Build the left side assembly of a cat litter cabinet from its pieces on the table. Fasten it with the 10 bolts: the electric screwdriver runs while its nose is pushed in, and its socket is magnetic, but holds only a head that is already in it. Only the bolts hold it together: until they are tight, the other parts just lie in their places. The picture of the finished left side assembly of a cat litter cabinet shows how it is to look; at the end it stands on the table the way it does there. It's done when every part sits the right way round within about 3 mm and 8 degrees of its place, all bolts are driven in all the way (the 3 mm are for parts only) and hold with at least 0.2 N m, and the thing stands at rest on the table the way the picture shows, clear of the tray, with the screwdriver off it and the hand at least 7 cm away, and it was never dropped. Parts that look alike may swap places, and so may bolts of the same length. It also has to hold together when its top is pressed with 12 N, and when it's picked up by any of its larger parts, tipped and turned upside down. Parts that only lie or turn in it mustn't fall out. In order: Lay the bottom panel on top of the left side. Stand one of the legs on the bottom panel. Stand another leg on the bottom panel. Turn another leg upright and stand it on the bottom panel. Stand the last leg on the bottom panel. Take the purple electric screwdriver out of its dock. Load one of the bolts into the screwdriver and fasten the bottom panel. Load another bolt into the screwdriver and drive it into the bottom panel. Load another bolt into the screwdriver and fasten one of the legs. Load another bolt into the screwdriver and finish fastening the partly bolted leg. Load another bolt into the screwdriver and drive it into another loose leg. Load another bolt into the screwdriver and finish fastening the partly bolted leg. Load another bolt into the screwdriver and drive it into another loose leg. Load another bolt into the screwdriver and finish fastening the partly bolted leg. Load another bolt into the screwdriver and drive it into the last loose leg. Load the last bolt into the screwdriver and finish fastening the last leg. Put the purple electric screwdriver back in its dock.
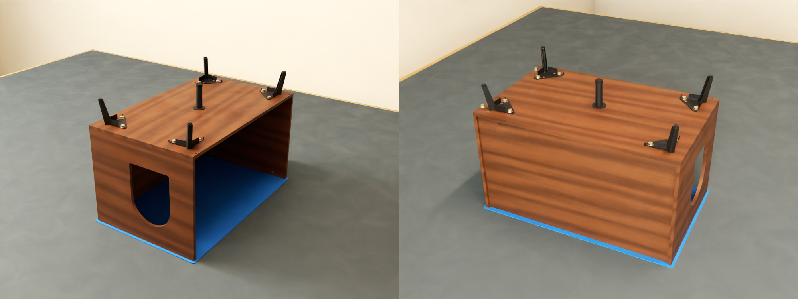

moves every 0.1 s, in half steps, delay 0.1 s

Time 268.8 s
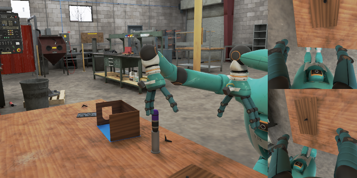C512 R525569480519595477440530574126t500425646i512574647m488574647e552546548 L592574463500600500447500585126t500575645i512426647m488426647e644531411

B498521500
B498519500
B498516500
B498514500
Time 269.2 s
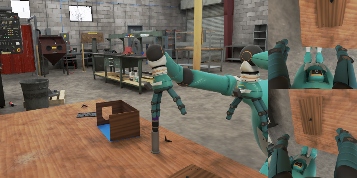C512 R530569472519595477440530574126t500425646i512574647m488574647e558546541 L598574455500600500447500585126t500575645i512426647m488426647e649531403

B499512500
B499510500
B499508500
B499506500
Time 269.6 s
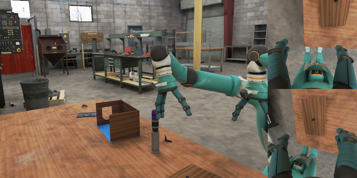C512 R534569468519595477440530574126t500425646i512574647m488574647e561546537 L601574451500600500447500585126t500575645i512426647m488426647e653531399

hold
hold
hold
hold
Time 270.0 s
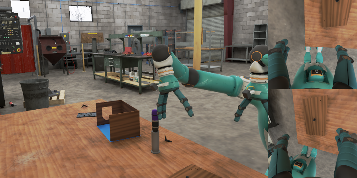C512 R535569467519595477440530574126t500425646i512574647m488574647e562546535 L602574450500600500447500585126t500575645i512426647m488426647e654531398

hold
hold
hold
hold
